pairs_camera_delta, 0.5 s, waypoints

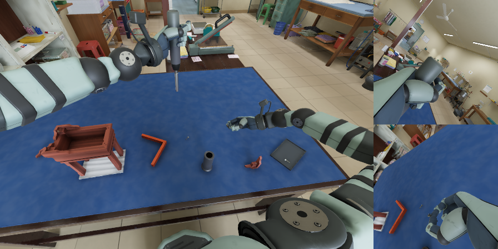R 171 14 630, -92 39 -6, -16 -21 96, 0, tips 15 33 90, 17 43 91, 5 37 56, -8 35 50. L 20 -243 391, 99 -16 5, 16 76 -63, 0, tips 29 -53 86, 17 -30 59, 5 -30 58, -8 -27 53. Base. Head -23 48. Camera 1362, 0 -67 -74

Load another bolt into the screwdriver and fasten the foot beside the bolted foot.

R: position x=-98 y=-19 z=-4 rotation rx=+5.2 ry=-30.6 rz=+1.1 grip=+1 thumb thumb_x=+0 thumb_y=+2 thumb_z=-1 index index_x=+0 index_y=-3 index_z=-1 middle middle_x=+0 middle_y=+0 middle_z=+0 ring ring_x=+0 ring_y=+1 ring_z=+0 | L: position x=+0 y=+0 z=+0 rotation rx=+0.0 ry=-0.2 rz=+0.2 thumb thumb_x=-1 thumb_y=-2 thumb_z=-1 index index_x=+2 index_y=-8 index_z=-11 middle middle_x=+0 middle_y=-9 middle_z=-10 ring ring_x=-1 ring_y=-11 ring_z=-8 | base forward=+0 left=+0 turn_left=+0.0 | head pan=+0.1 tilt=+0.0
